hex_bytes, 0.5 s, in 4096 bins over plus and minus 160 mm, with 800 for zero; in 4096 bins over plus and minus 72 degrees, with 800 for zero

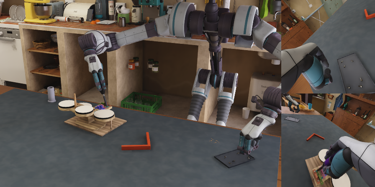R -203 597 1626, 21 98 1, 10 -1 -99, 25, tips 23 37 153, 33 80 154, 10 83 153. L 444 716 1159, 0 100 0, 78 0 63, 0, tips 24 -44 134, 27 -72 136, 9 -54 93. Base. Camera 1547, 0 37 93, 100 0 0

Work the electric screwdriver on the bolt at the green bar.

7FD7FD8007FD7F8691EAE7F1802800800800800800800800800800800800800800FFF800800800800800800800800800800800800
